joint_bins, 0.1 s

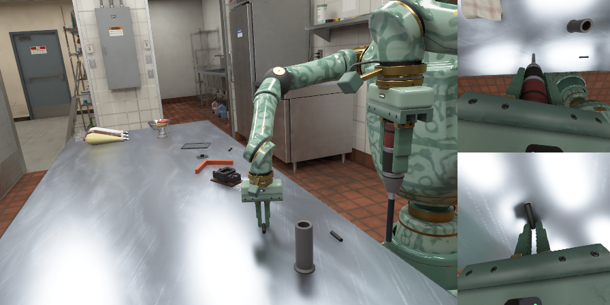R joints 97 6 -126 68 -96 66 -27, 537 -62 13, -1 0 -100, 93 -37 -1, 9. L joints 103 63 -78 108 144 -130 -102, 459 322 292, 1 0 -100, -28 -96 0, 34. Torso joints 291. Base. Camera 853 741 480, -26 -92 -28, -95 30 -8

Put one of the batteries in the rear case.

129 128 128 129 128 129 128 1 128 128 128 128 128 128 128 55 128 128 128 128
